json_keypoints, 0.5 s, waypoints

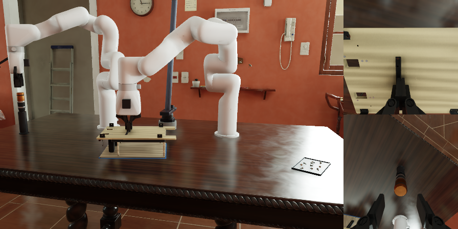R 284 -702 263, 0 0 -100, -85 -52 0, 63. L 418 -65 110, 0 0 -100, -23 97 0, 0. Camera 1505 368 386, -96 -22 -19, -22 97 1
{"right": {"points": [284.2, -701.8, 383.3, 319.3, -680.7, 263.2, 249.0, -723.8, 263.4]}, "left": {"points": [418.2, -65.2, 229.9, 415.8, -55.3, 109.9, 420.4, -74.8, 109.9]}}

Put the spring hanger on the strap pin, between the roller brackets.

{"right": {"points": [284.3, -701.6, 384.0, 319.5, -680.5, 264.0, 249.1, -723.6, 264.1]}, "left": {"points": [418.4, -64.6, 226.8, 414.0, -47.6, 106.8, 422.4, -81.7, 106.8]}}
